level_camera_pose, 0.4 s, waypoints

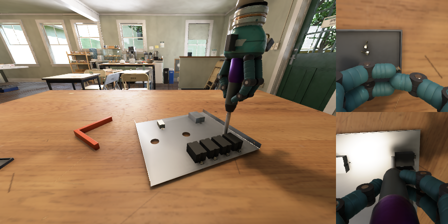R 170 87 308, 1 100 -1, 35 -1 -94, 19, tips 0 -18 145, 12 17 146, -12 19 147. L -413 195 177, 18 98 13, 98 -18 0, 0, tips 0 6 128, 12 -4 130, -12 -4 129. Base. Head 0 24. Camera 237, 0 41 91, 100 0 0
R543522327501600499535499406019t500500500i500500500m500500500 L397549294518598513598482500000t500500500i500500500m500500500 B500500500 E500500

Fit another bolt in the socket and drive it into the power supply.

R543523326500600499535499406005t500530485i500477490m500471487 L407546298531593519595471485000t500499499i500501500m500501499
